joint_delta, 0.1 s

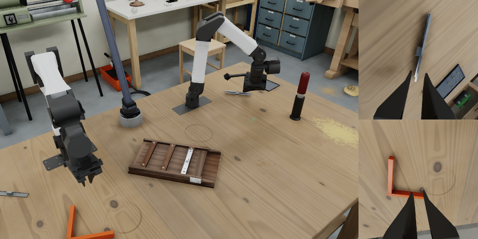R joints -6 0 105 61 88 -5, 349 -328 119, 26 1 -97, 0 100 1, 18. L joints -51 6 121 48 117 -11, 154 553 46, -31 35 -89, -58 67 47, 23. Camera 1027 -464 782, -67 47 -58, 59 81 -2

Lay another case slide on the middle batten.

R500500500500500500499 L495505505487500495497
